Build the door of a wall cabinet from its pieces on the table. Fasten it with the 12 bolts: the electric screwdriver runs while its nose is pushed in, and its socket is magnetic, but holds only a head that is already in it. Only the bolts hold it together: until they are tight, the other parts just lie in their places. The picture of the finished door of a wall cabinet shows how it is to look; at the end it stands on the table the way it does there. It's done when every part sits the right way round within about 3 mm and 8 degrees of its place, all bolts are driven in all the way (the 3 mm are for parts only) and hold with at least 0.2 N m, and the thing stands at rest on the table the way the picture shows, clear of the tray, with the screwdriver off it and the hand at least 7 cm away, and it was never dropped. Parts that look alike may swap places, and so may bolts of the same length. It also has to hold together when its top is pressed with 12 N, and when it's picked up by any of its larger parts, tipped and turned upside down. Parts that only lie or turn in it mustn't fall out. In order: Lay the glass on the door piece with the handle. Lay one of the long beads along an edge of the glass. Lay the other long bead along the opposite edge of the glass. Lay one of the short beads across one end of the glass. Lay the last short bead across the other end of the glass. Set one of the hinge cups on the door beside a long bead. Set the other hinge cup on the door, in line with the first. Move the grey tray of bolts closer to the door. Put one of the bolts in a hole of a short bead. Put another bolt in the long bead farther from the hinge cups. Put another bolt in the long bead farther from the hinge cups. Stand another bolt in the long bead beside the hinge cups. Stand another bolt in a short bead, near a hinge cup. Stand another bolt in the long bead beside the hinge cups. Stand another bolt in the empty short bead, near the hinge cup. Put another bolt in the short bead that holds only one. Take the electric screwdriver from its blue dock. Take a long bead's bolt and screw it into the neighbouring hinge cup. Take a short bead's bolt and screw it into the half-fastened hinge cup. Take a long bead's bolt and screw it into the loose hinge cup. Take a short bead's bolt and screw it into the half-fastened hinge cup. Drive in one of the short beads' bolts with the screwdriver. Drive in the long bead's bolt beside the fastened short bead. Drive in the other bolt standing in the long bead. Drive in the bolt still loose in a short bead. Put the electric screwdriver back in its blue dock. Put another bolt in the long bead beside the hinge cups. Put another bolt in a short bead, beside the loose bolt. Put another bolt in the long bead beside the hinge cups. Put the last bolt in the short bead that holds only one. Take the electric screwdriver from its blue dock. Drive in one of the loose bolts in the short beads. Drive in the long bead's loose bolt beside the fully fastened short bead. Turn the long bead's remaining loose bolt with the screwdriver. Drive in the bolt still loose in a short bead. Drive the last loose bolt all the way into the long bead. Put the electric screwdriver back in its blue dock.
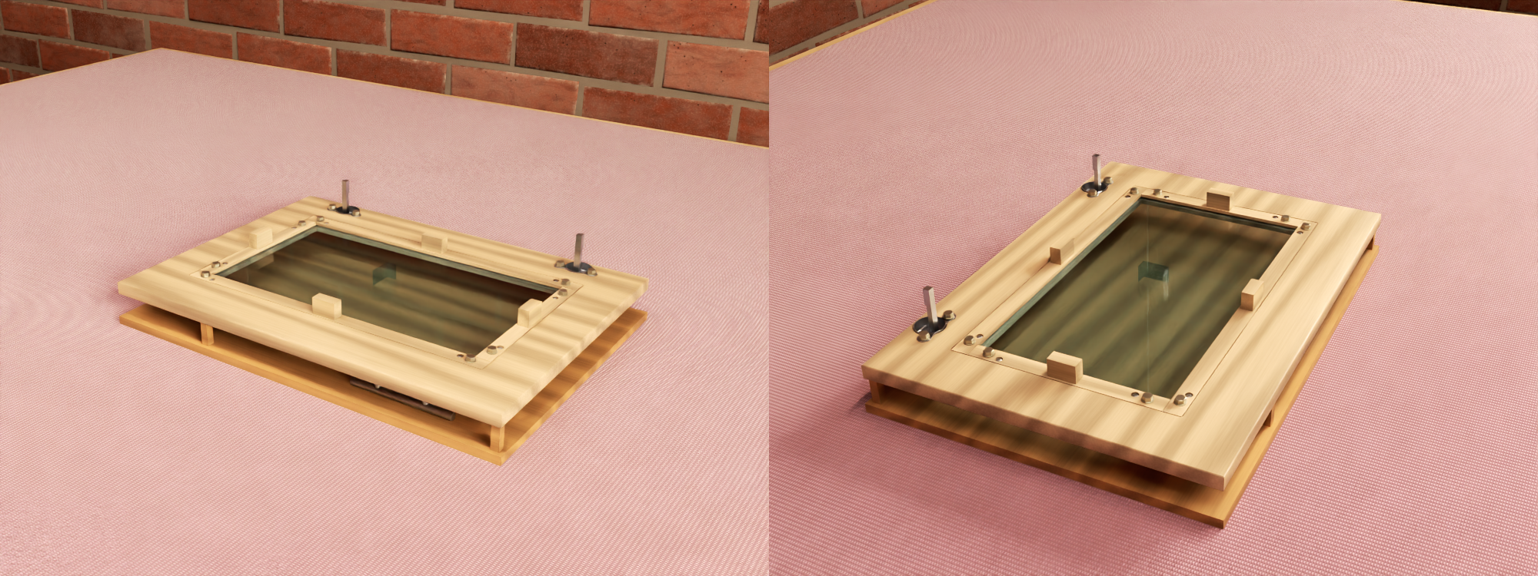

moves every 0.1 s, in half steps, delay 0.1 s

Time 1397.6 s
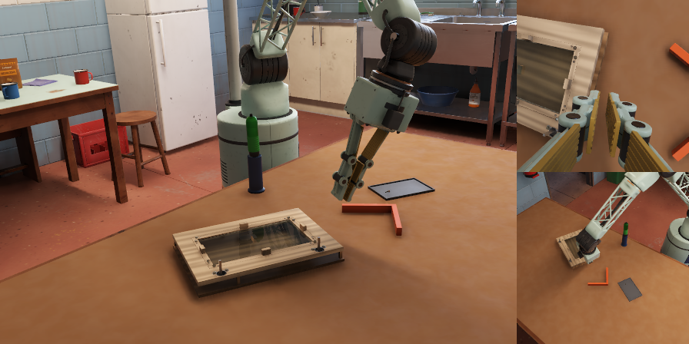C520 R544614526460592499581536546011e545462614

R537504549517476524500
R539504549519478524500
R540506551519478524500
R539510549519480524500
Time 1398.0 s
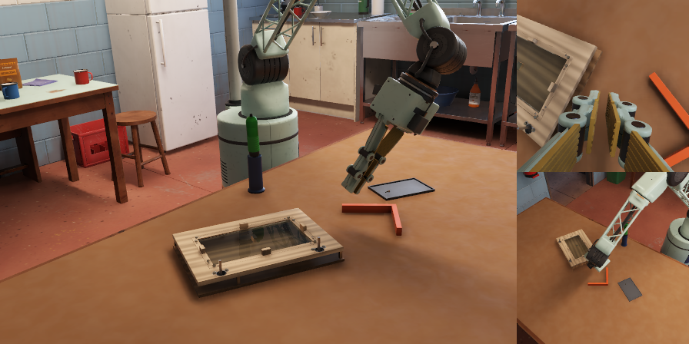C520 R553615539444583501562542566011e561466617

R540512551521480523500
R539512549523480522500
R540512551523482522500
R540514551523482522500
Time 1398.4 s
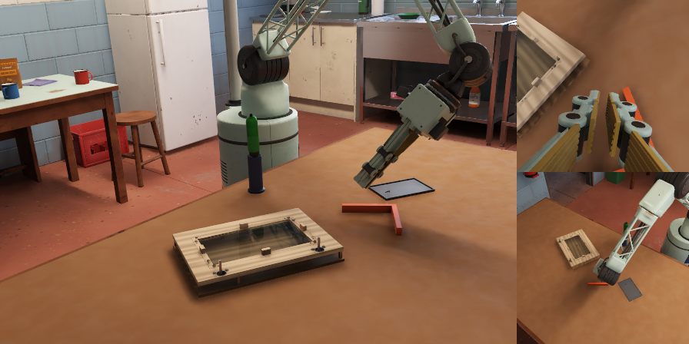C520 R561617548433574502546540579011e571471618

R539514553523482522500
R539514553523484522500
R540514553525486522500
R540518551525486522500
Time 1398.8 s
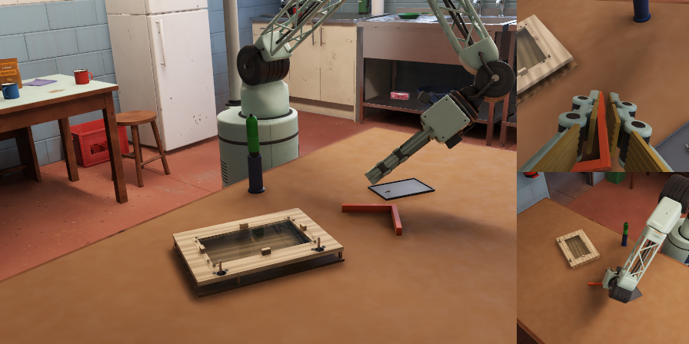C520 R569620560422562503528532591011e585479620

R536520552527488521500
R536520552527488521500
R536520552527490521500
R535524548527490521500
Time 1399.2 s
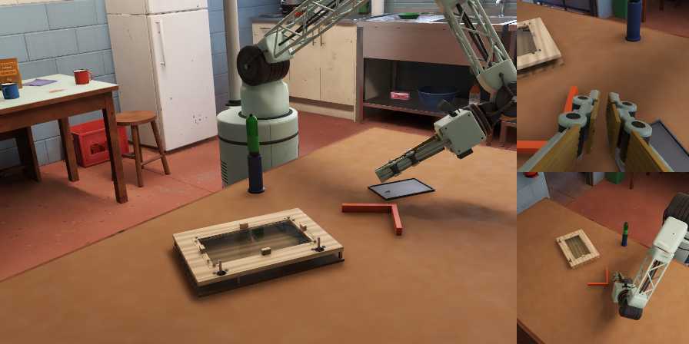C520 R577624571413549504514517598011e599490622

R530530539525492520500
R524536531517494516500
R514536521511498509500
R505528511
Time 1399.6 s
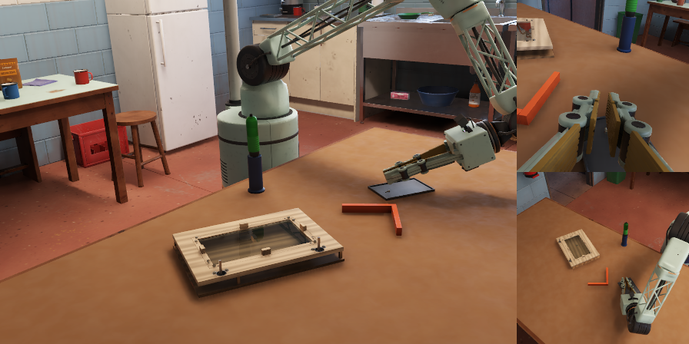C520 R585631581406535505505500600011e612506624

R501516502
R500508500
hold
R500500500
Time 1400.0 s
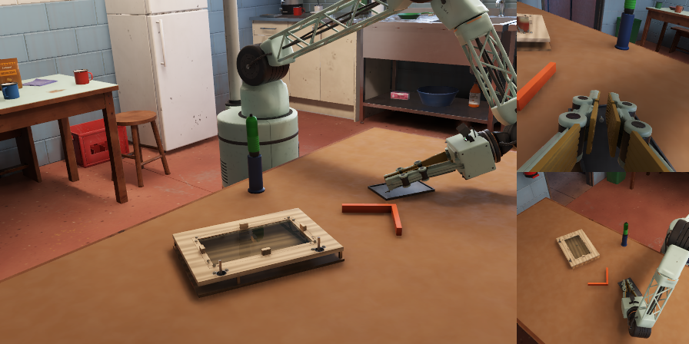C520 R585634581406534506506499600011e613508623

hold
hold
hold
hold
hold
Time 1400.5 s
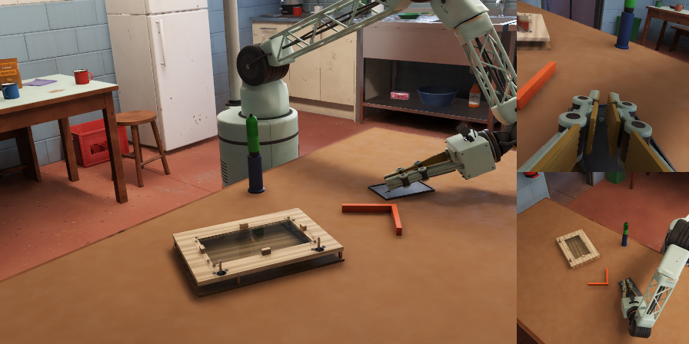C520 R585634581406534506506499600011e613508623

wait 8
R500504500
R498508501
R498510501
R498510501
R500510500
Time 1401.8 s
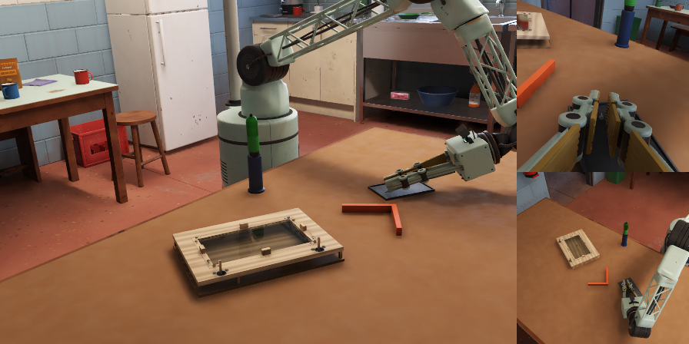C520 R585635581406534506506499600011e613509623

R500508500
hold
R500504500
hold
hold
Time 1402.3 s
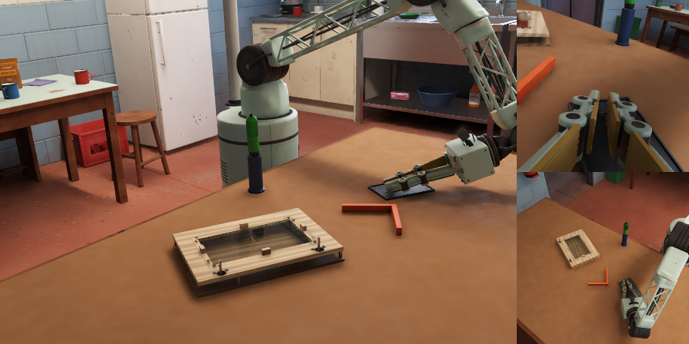C520 R585637581406534506506499600011e613510623

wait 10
R500502500
R500500500
hold
hold
hold
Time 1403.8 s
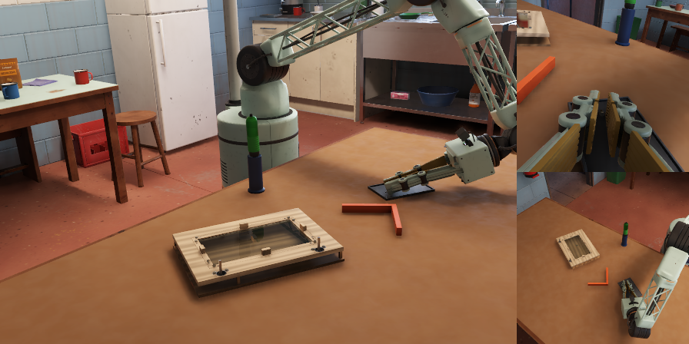C520 R585637581406534506506499600011e613510623

R501500502500500500495
R501500502500500500495
R500500500500500500489
hold
hold
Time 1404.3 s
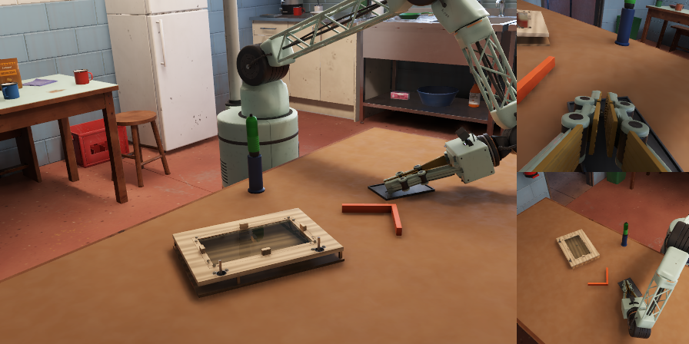C520 R585637582406534506506499600006e613510623

hold
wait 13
R499492498
R496482495
R492472486496502495500
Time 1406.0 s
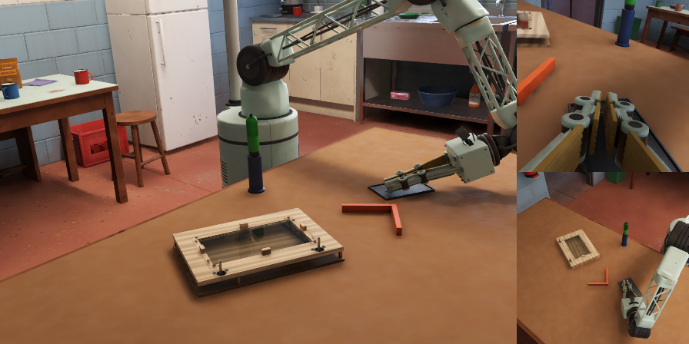C520 R585635581406534506506499600006e613510623

R484466473490504488500
R470466461484508482500
R458470448481510476500
R453474441478510473500
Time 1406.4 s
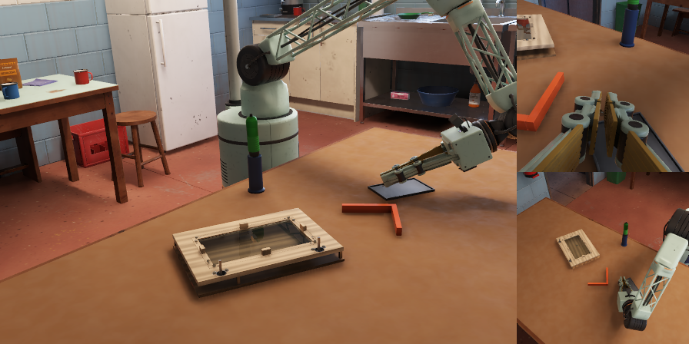C520 R580629575410543506510507599006e606500622

R455474440477510471500
R456476442479512473500
R458480441479512473500
R455482440479514473500
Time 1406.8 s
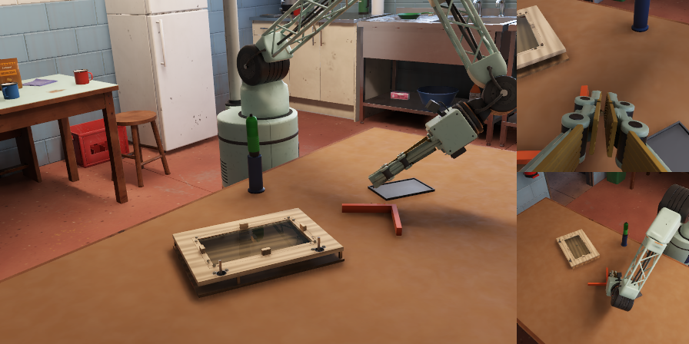C520 R569623560422562506524520595006e585482618

R453480441479514473500
R453484441481514472500
R455486440481516472500
R455488438482516474500
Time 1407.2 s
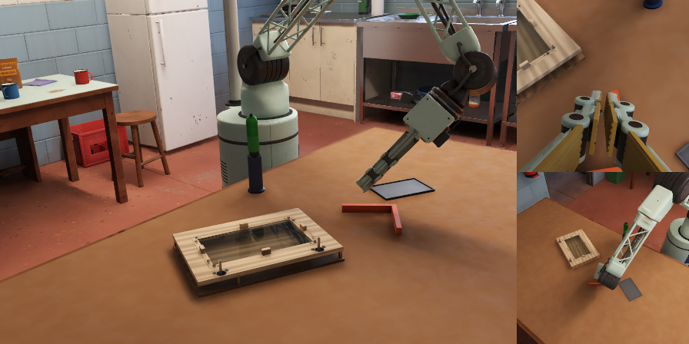C520 R559620547436577506540527588006e568472615

R456488442484518473500
R456488442484518473500
R454488443484518473500
R455492438486520473500
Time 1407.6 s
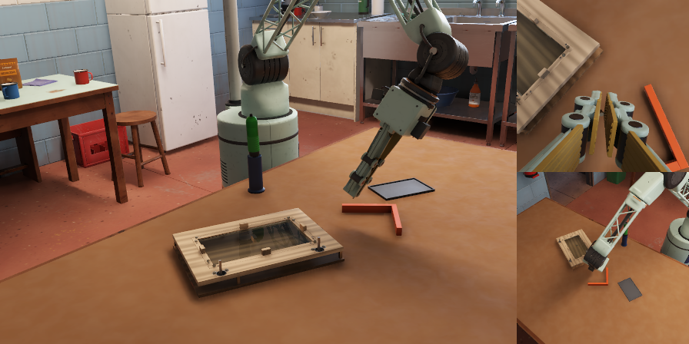C520 R550617536450587505555527579006e556467613

R454494436488520472500
R455498438488520472500
R456496442488522472500
R456498442490522472500
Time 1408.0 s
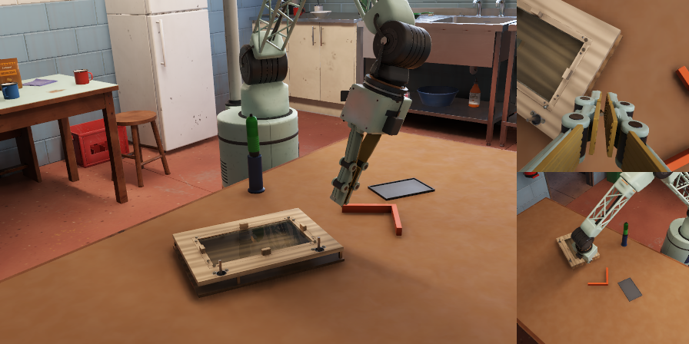C520 R540616521471596504574520565006e537463609

R455500440492522471500
R455502440492522473500
R456504442494522473500
R463512451495520476500
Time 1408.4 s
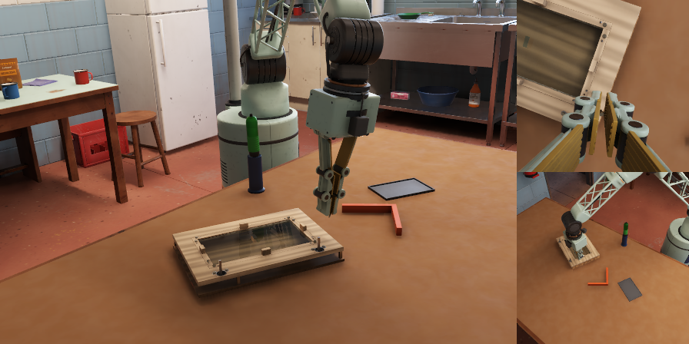C520 R531616510488599503585509552006e525465605

R472522460496514480500
R484522475495508489500
R491518490496504495500
hold
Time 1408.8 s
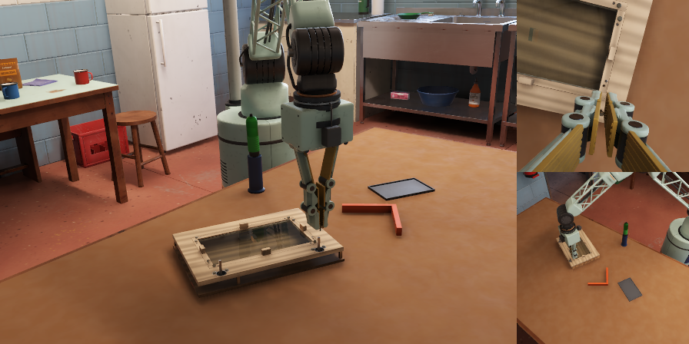C520 R525620502501600501590499544006e515469600

R501506502
hold
hold
hold
hold
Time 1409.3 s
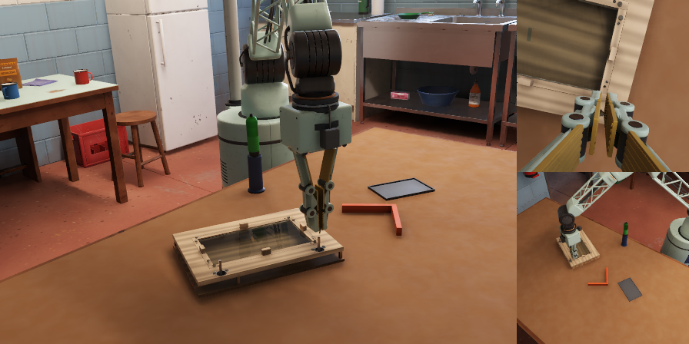C520 R525620502501600501590499544006e515469600

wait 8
R497500505
R492502515
R486506525
R484512530
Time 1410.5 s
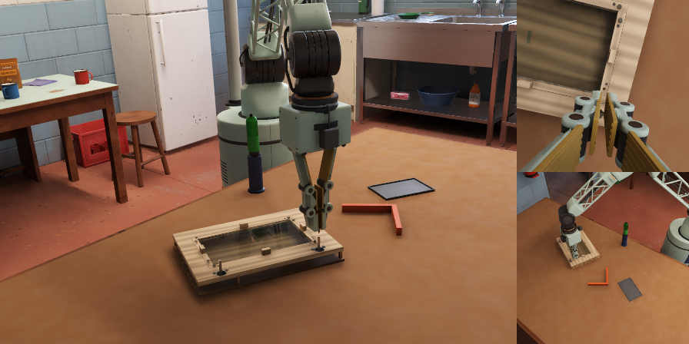C520 R524621504501600501590499544006e514467601

R486516525
R494520514
R498522507
R501520502
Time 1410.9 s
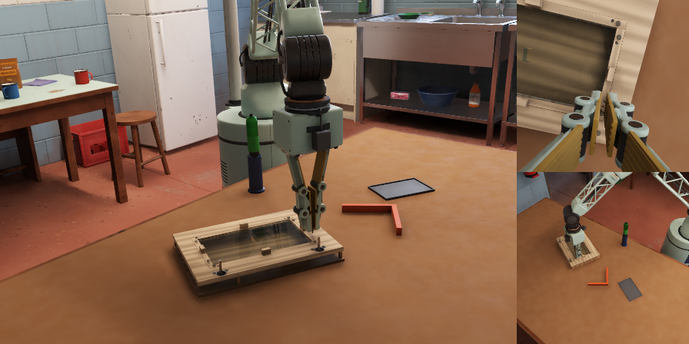C520 R522624509501600500590499544006e513466602

R499512498
R499508498
hold
R498506501
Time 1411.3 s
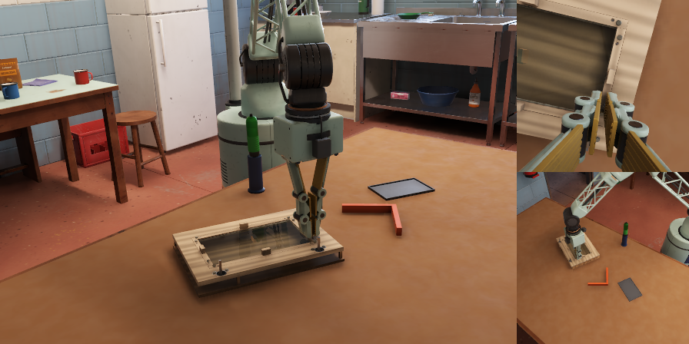C520 R522627509501600501590499544006e513468601

R498508501
hold
hold
hold
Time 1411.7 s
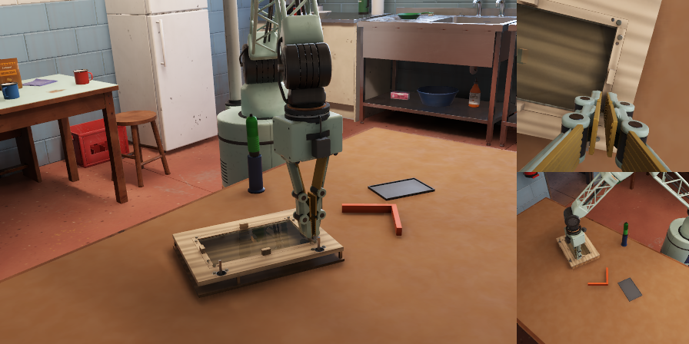C520 R522627509501600500590499544006e513468601

hold
hold
hold
R498506501
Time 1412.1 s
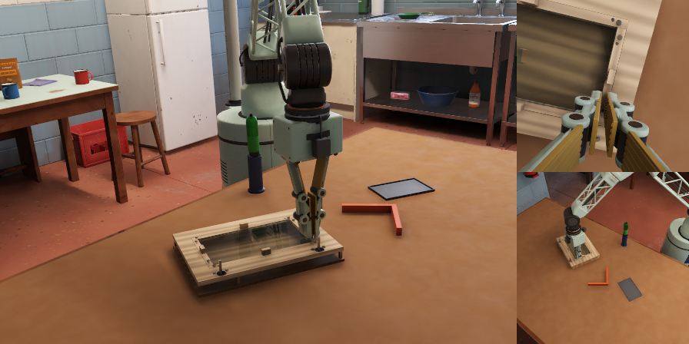C520 R522627509501600500590499544006e513468601

R498504501
hold
R499502502
hold
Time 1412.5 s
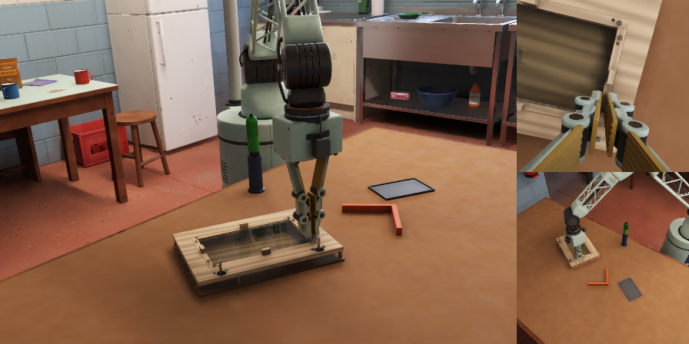C520 R522627509501600501590499544006e513468601

R501504502
R502504499
R503504497
R501504498
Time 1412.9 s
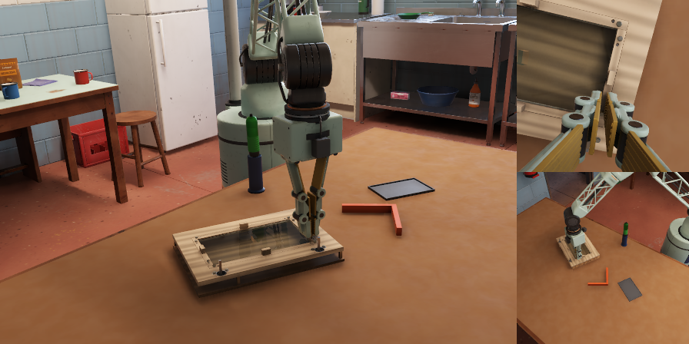C520 R522627509501600500590499544006e513468601

R499502496
hold
R496500499
R496500501
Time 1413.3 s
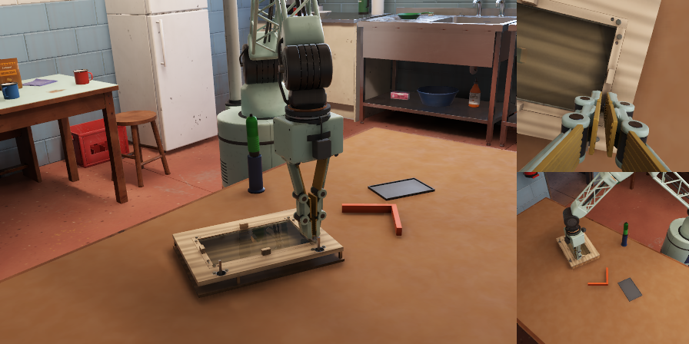C520 R522627509501600501590499544006e513468600

R497500503
hold
R499504502
hold
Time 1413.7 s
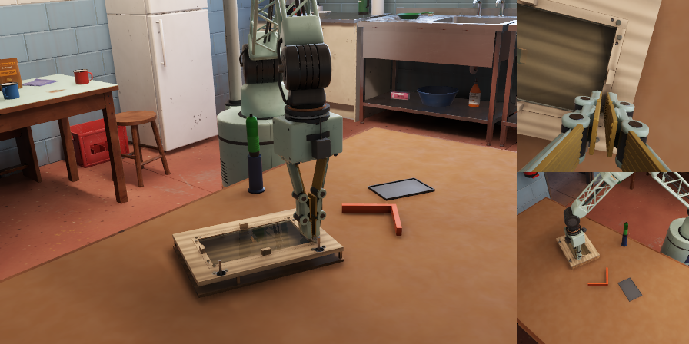C520 R522627509501600500590499544006e513468601

hold
R498500501
hold
hold
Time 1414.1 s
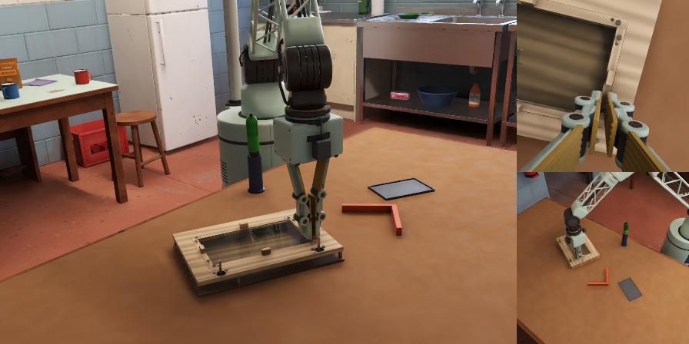C520 R522628509501600501590499544006e513468600

hold
hold
hold
R500502500500500500514
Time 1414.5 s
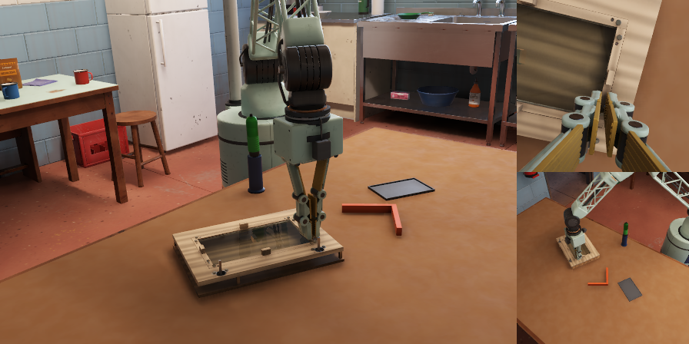C520 R522628509501600501590499544006e513468600

R498502501500500500504
hold
R498500501
hold
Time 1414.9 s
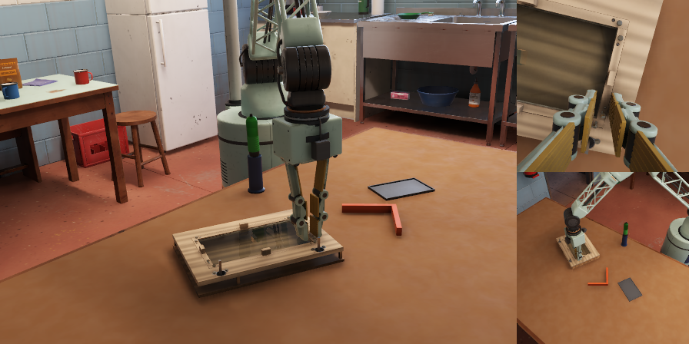C520 R522628509501600501590499544010e513468600

hold
hold
hold
hold
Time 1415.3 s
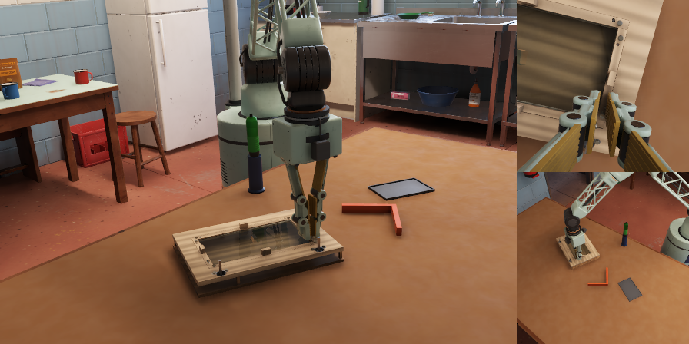C520 R522628509501600501590499544010e513468600

R500496500
R500490500
R500478500
R500468500
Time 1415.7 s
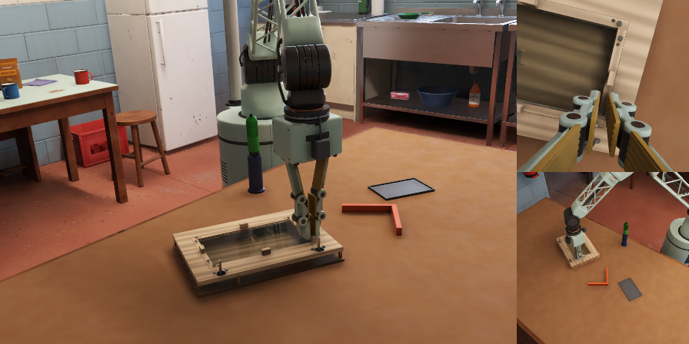C520 R522627509501600501590499544010e513468601

R505466490
R514472475
R518482468
R516486468
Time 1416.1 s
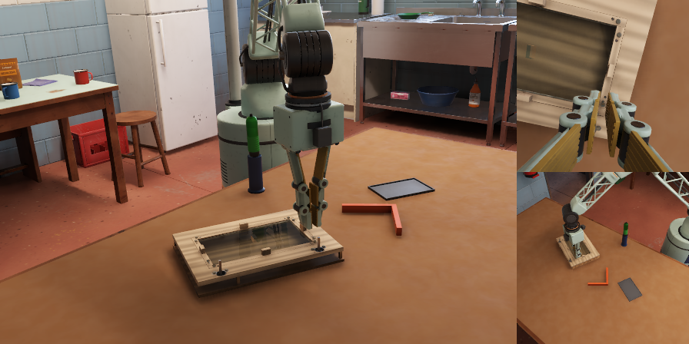C520 R524620506501600501590499544010e514467601

R511492480
hold
hold
hold
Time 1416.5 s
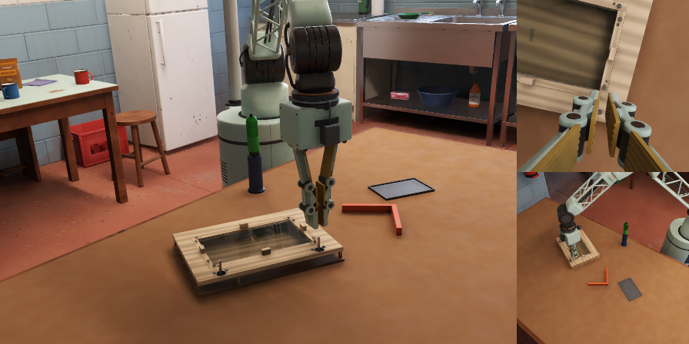C520 R525618502501600501590499544010e515468600

hold
hold
hold
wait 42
R500494500
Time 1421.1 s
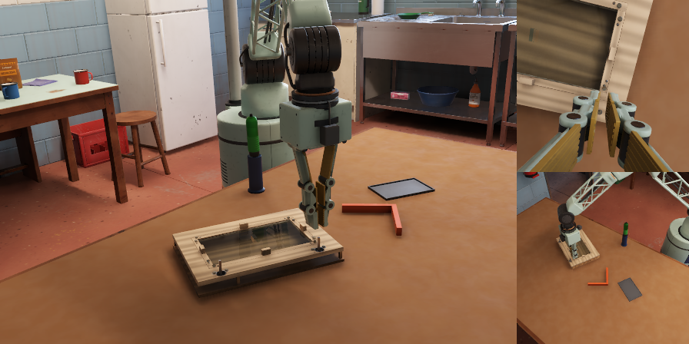C520 R525618502501600501590499544010e515468600

R500484500500500500540
R495466506500500500540
R492450515500500500540
R485442534500502500531
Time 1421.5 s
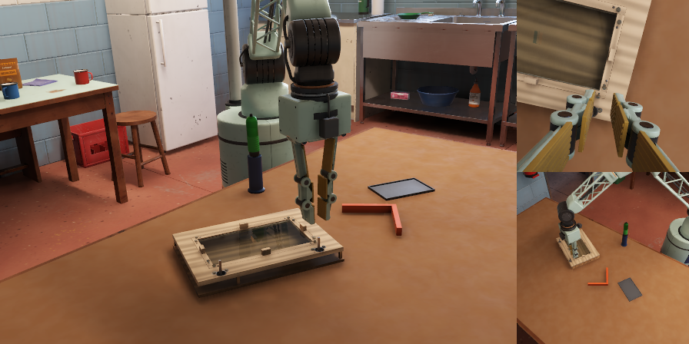C520 R525614503501600501590499544031e514466602

R478444554
R473446572502502499500
R472448581
R473450585502502501500
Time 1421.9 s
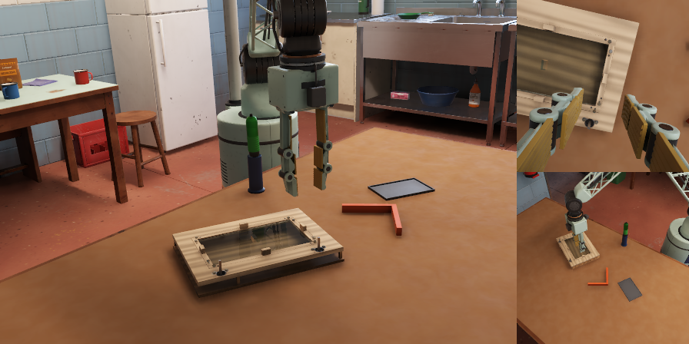C520 R520601516501600499590499543055e512454614

R474452589504504501500
R472452589
R468452589504502501500
R470454588
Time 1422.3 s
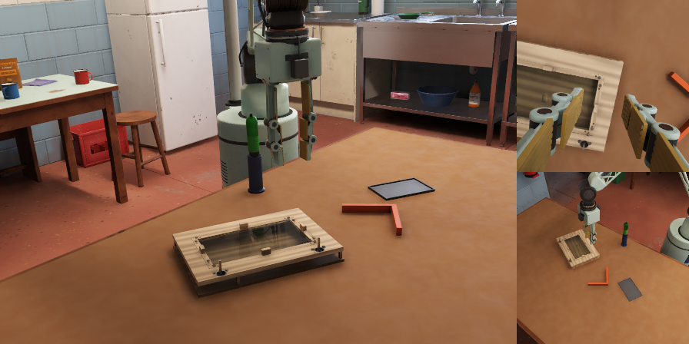C520 R514590537501600498591499541055e507437636

R470460588507502502500
R470464590507504502500
R469464593
R467464595504502501500
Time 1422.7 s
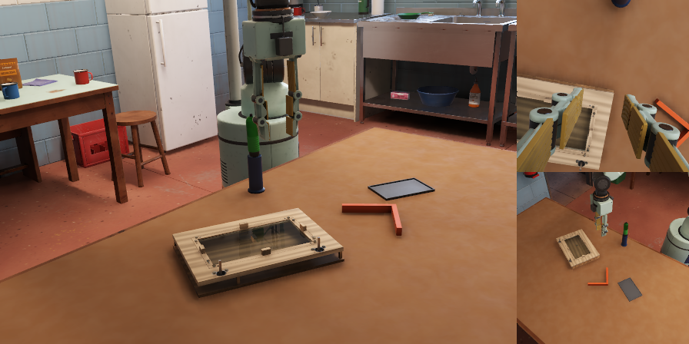C520 R508583554501600499592499539055e505429649

R467466593504502501500
R467468593
R468470591507502502500
R468472589507504502500
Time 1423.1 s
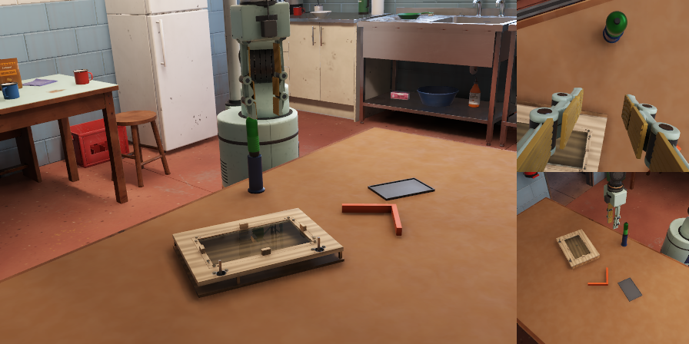C520 R501575574501600498593499538055e502421668

R469474586
R470482582504502501500
R473494571504502501500
R481502549
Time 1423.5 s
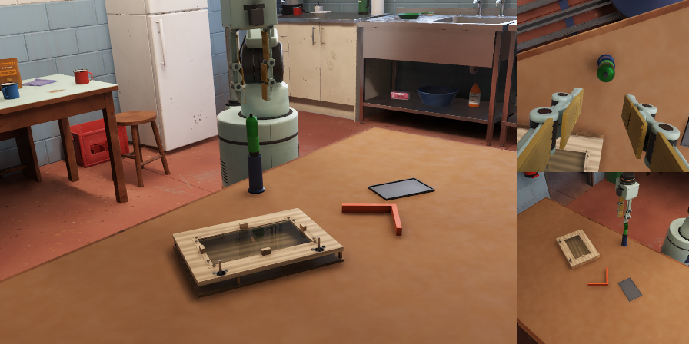C520 R495571592502600498593499536055e500415686

R489506528
R496508509
R499504502
hold
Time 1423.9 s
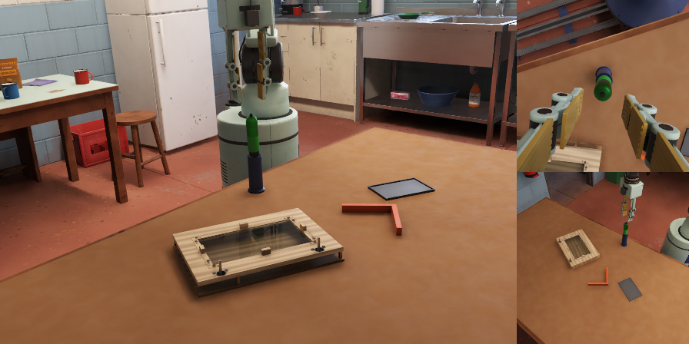C520 R493572597501600500593499536055e500414691

hold
hold
hold
hold
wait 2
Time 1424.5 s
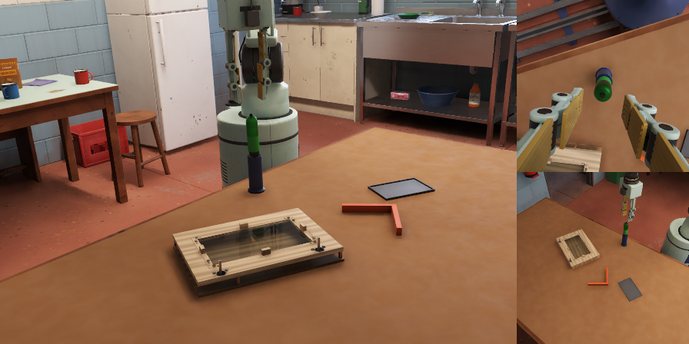C520 R493572597501600501593499536055e500415690

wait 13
R500504500
R500512500
R498528501
R496548501
R496566501
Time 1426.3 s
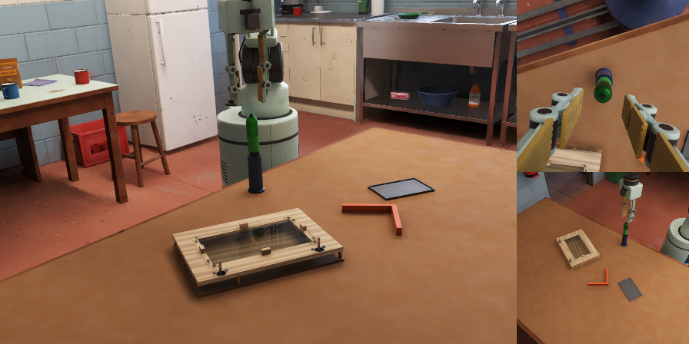C520 R493575597501600501593499536055e499415688

R499576502
R501582504
R505586503
R504582501
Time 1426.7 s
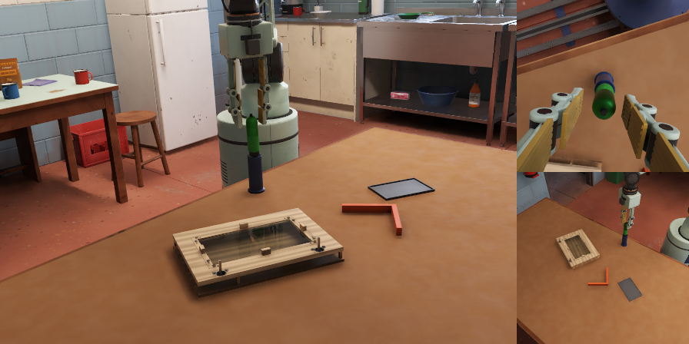C520 R492591598501600501593498536055e498418676

R501568498
R499548496
R499528498
R501512502
